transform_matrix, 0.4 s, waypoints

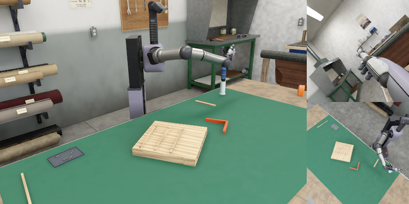R 589 -54 338, -33 93 17, 94 32 9, 0, tips 54 80 67, 20 68 88, 4 71 93, -11 66 89. Base. Camera 244 -1898 654, -11 92 -37, 99 10 -4
matrix: -0.029 0.942 -0.334 0.589 -0.188 0.323 0.927 -0.054 0.982 0.090 0.168 0.338; gripper: 0.000; thumb: 0.054 0.080 0.067; index: 0.020 0.068 0.088; middle: 0.004 0.071 0.093; ring: -0.011 0.066 0.089
base: 0.000 0.000 0.000

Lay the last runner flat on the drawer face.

matrix: -0.068 0.808 -0.586 0.511 0.078 0.589 0.804 -0.029 0.995 0.009 -0.103 0.330; index: 0.020 0.069 0.088
